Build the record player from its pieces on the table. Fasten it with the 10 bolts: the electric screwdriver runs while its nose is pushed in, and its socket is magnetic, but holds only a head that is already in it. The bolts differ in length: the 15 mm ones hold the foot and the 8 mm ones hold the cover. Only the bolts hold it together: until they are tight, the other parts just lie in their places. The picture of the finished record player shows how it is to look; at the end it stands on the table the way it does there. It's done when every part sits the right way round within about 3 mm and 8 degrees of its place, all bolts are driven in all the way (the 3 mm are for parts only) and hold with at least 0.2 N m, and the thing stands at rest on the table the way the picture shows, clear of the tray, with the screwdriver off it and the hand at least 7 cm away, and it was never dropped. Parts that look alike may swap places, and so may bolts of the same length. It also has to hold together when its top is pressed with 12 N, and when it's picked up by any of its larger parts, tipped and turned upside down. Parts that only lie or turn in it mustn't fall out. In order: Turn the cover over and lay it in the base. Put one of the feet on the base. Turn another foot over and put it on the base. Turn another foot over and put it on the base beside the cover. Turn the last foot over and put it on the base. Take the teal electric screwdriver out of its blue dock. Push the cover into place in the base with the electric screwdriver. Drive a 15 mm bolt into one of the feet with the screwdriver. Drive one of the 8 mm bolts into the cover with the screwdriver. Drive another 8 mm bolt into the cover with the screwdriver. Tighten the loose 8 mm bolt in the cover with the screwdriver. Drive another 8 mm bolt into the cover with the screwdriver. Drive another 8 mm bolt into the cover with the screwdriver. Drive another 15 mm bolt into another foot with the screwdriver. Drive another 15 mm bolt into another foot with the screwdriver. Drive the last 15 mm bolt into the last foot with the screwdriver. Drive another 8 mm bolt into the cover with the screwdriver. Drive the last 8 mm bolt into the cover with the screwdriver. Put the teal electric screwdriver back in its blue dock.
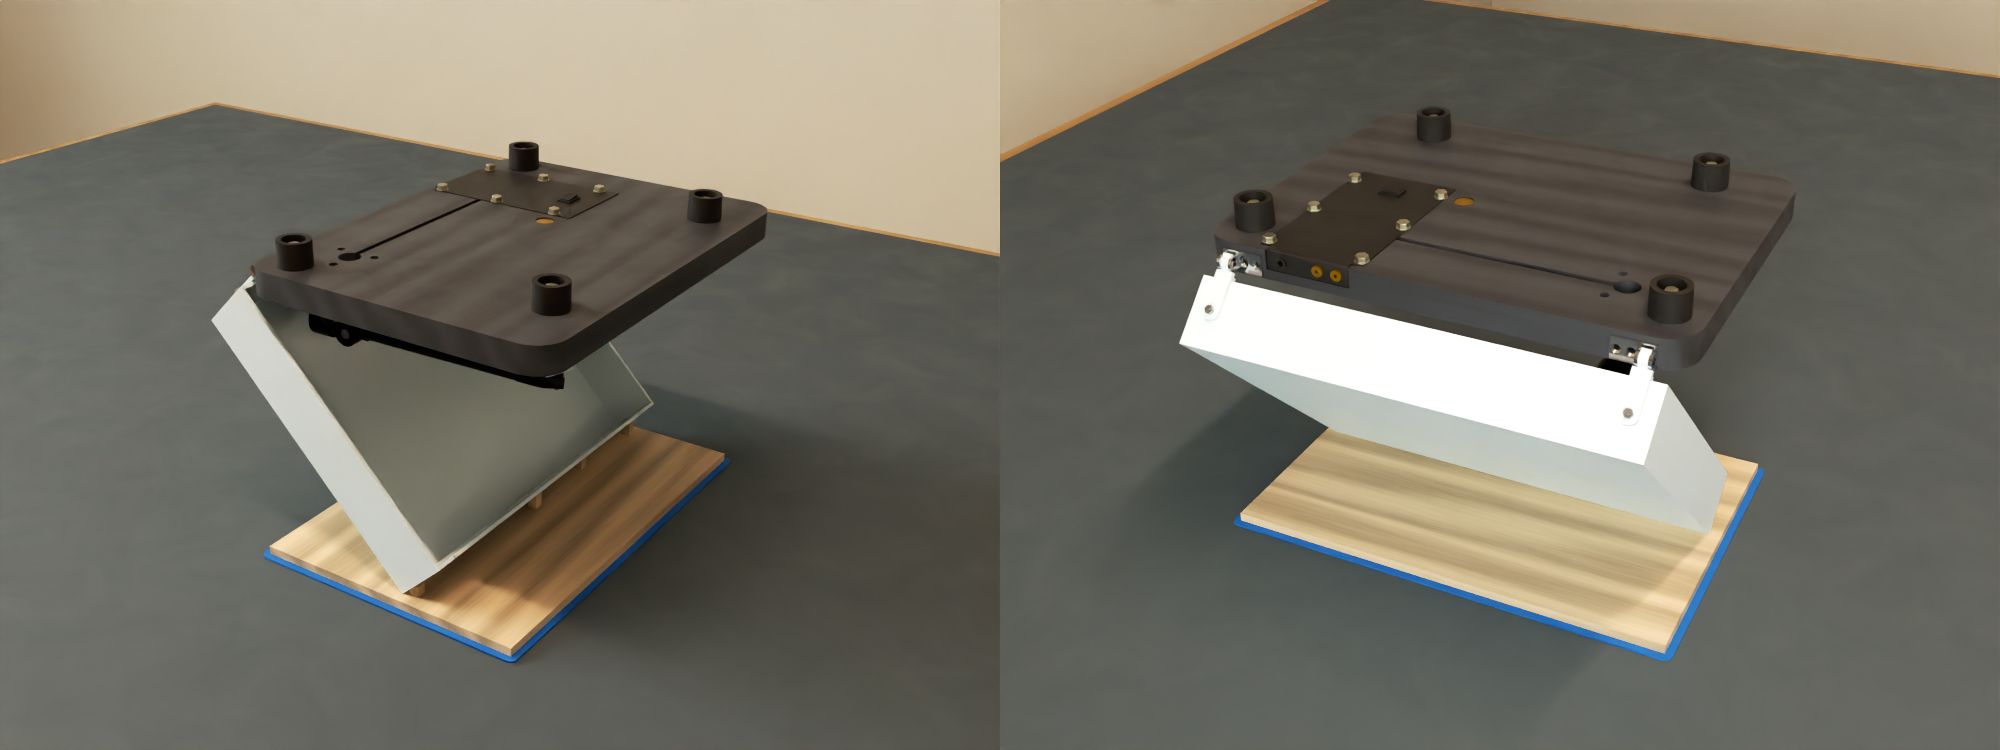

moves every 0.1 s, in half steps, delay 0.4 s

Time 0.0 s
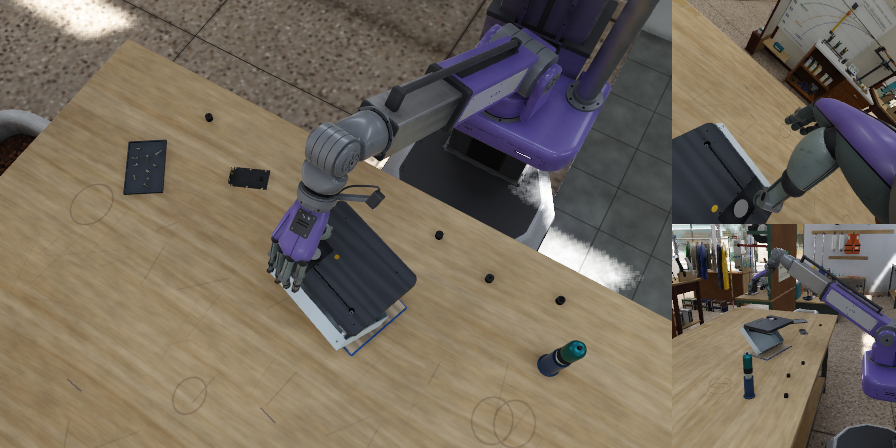C567 R482745338500600500448500415093t515490622i521603619m504605623r487605619l472601598e509707380

R500498502
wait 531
Rm500499500
Ri498500500m500485501r500493502l500498501
Ri496500500m500461494r500464501l501481507
Ri495500500m501443477r501442485l504457503
Rm502450466r503440464l509440482
Rm502472471r504463462l509453467
Rr503485473
Rm501497494l502495488
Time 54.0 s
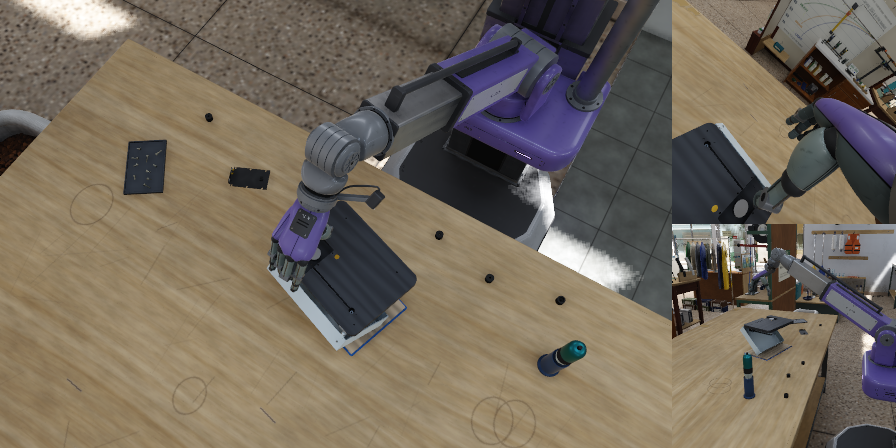C567 R482745338500600500448500415085t515490622i518603619m504577621r487582623l472590604e509707380

Rr500499495l501499498
Rl501499498
R500496502r500500498
R500486502l501499498
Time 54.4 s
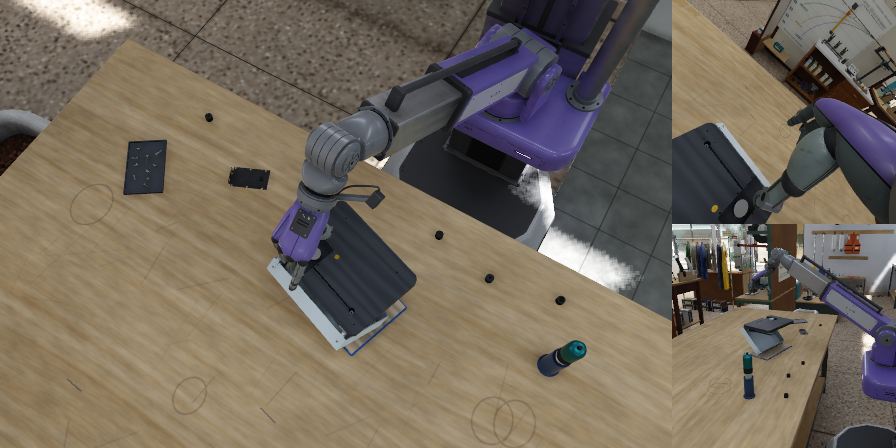C567 R482745338500600500448500415065t515490622i516603619m506537588r491532582l481534575e509707380

R500472502l501500498
R500456502
R500442502e500442502
R500434502e500432502
R499428502e500424502
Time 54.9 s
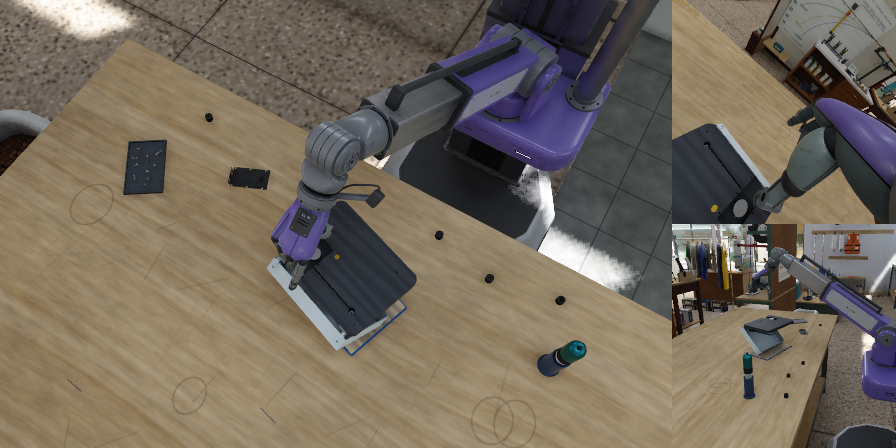C567 R482744338500600500448500415065t515490622i516603619m507536587r491532579l481532572e509706379

R500430502e503426503
R500432502e503426503
R500438502e503432503
R500450502e503442503
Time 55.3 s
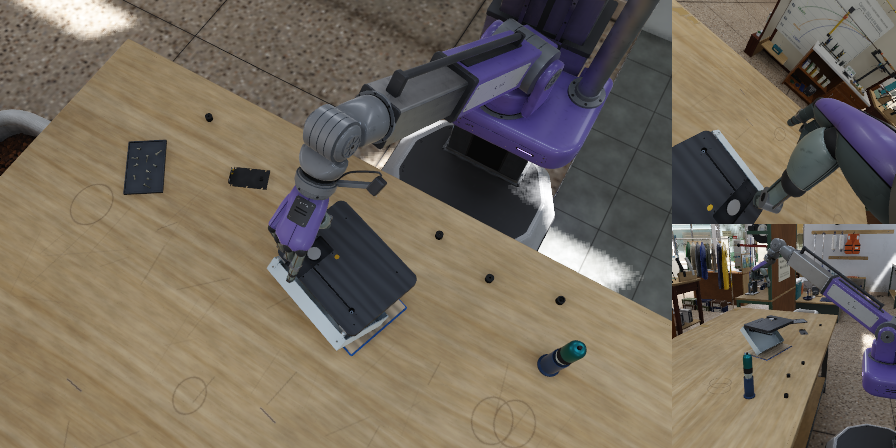C567 R482732338500600500448500415065t515490622i516603619m507536587r491532578l481532571e509697379

R500462502e503454503
R500478502e503470503
hold
hold
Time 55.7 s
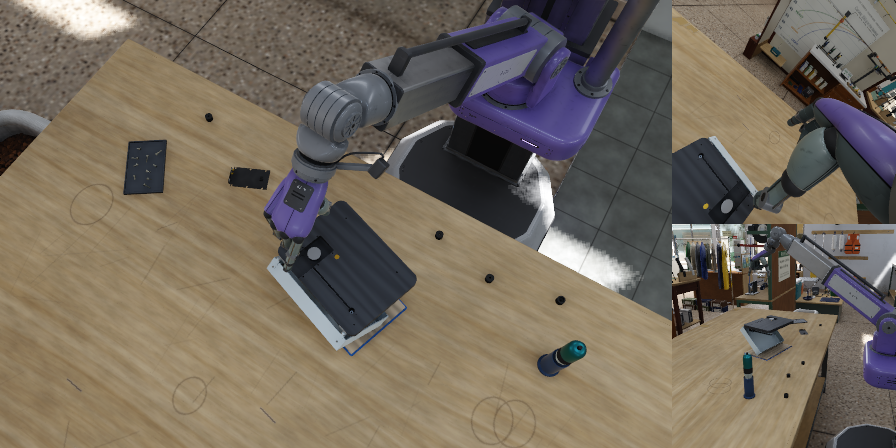C567 R482719338500600500448500415065t515490622i516603619m507536587r491532578l481532570e508683379

hold
hold
hold
hold
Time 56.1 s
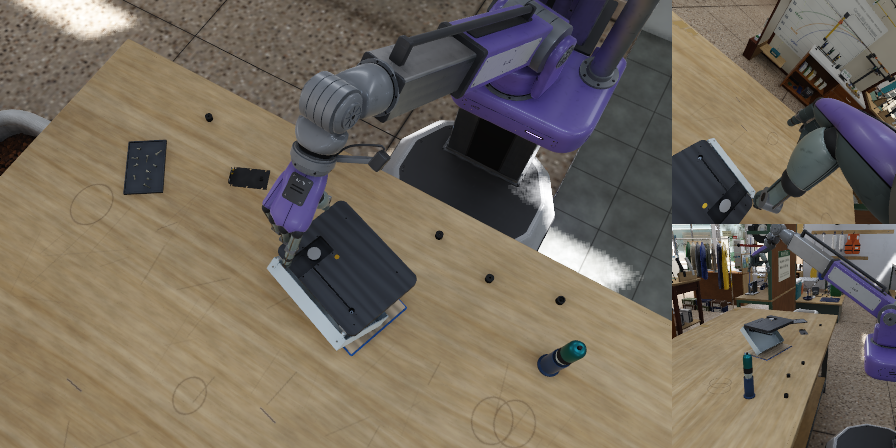C567 R482715338500600500448501415065t515490622i516603619m507536587r491532578l481532570e509678379

B498496500
B494488500
B488477500
B483467500
B479458500
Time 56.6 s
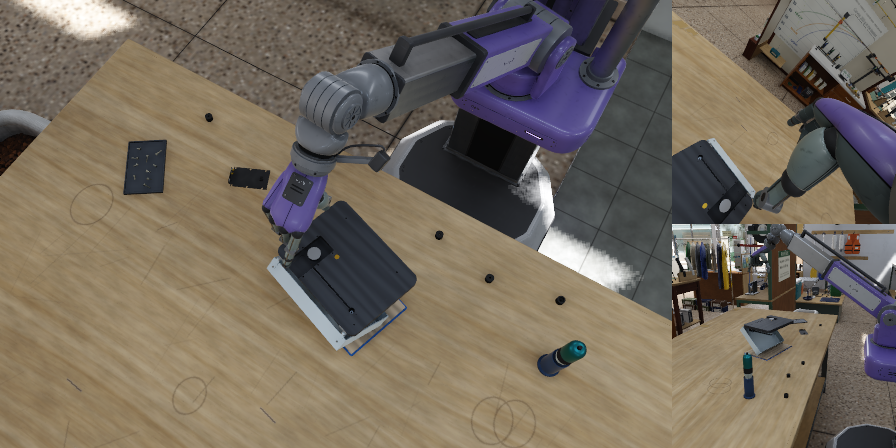C567 R482715338500600500448500415065t515490622i516603619m507536587r491532578l481532570e509678379

R499498502 B475450499
B472444499
B470440500
B470439500
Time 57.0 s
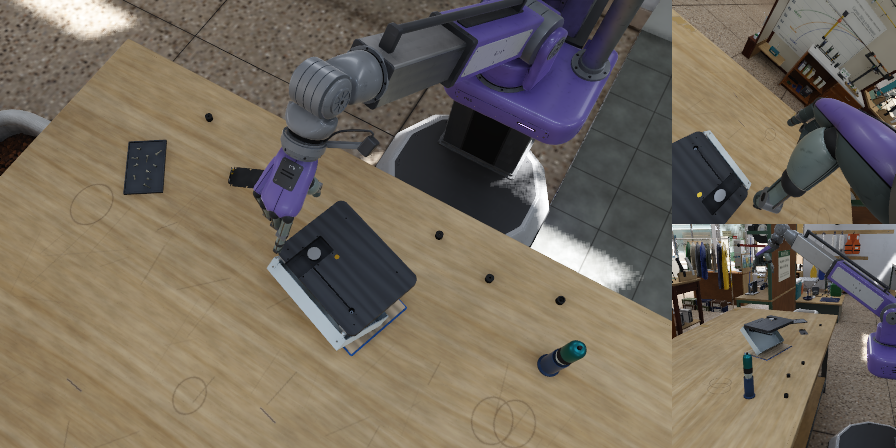C567 R477715346500600500448500415065t515490622i516603619m507536587r491532578l481532570e504678388

B469439499
B470440499
B472444500
B475450500
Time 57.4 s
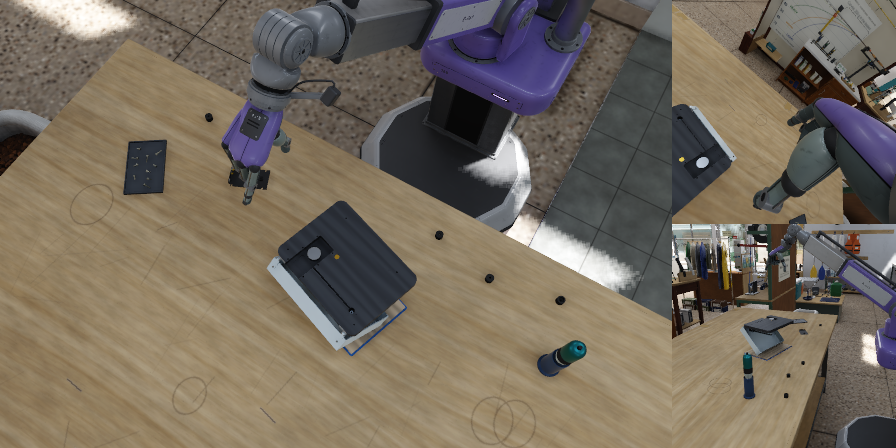C567 R463715368500600500448500415065t515490622i516603619m507536587r491532578l481532570e490678409

B478458500
B483467500
B488477500
B494488499
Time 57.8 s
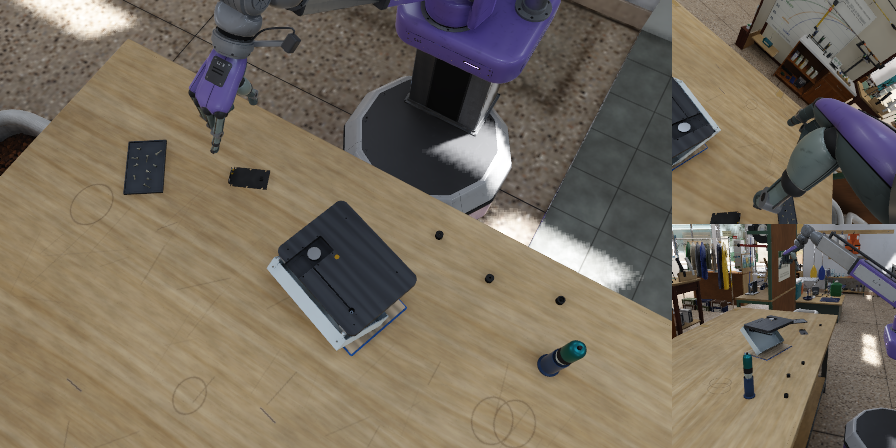C567 R449715391500600500448500415065t515490622i516603619m507536587r491532578l481532570e476678432

hold
hold
hold
hold
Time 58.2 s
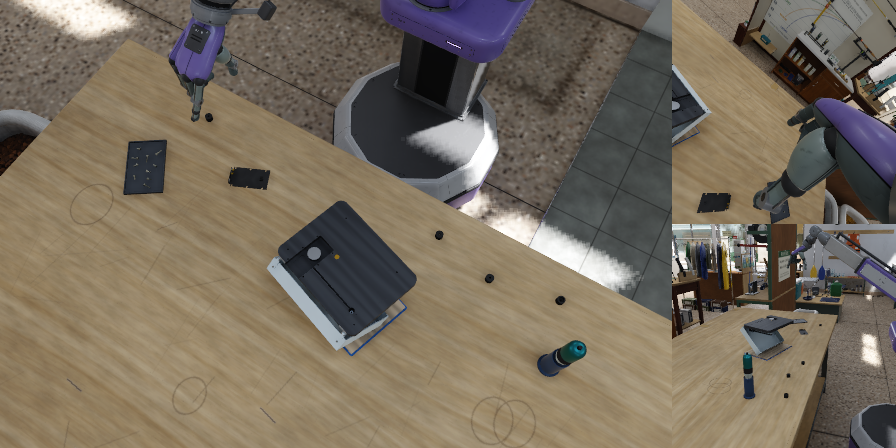C567 R440715405500600500448500415065t515490622i516603619m507536587r491532578l481532570e467678446

hold
hold
hold
hold
